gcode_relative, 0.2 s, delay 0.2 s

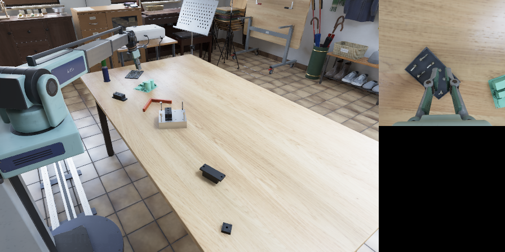R 718 764 821, 21 3 -98, 13 -99 0, 15. Base. Camera 94 -851 1428, 46 70 -55, 84 -55 1

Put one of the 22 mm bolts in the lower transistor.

G91 G1 X0.0 Y0.3 Z-1.3 A0.9 B-1.8 C7.4 S14.7
